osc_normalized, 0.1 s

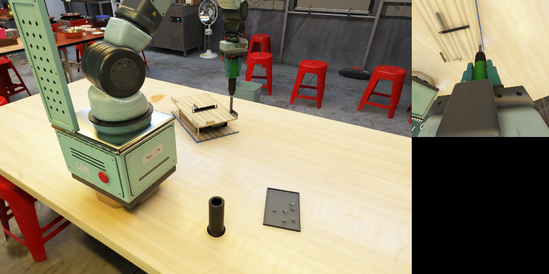R 504 -91 239, 0 0 -100, 84 -54 0, 30. Camera -430 -567 579, 72 46 -51, 54 -84 -1

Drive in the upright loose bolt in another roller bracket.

[0.000, 0.000, 0.000, 0.000, 0.000, 0.000, 0.99]
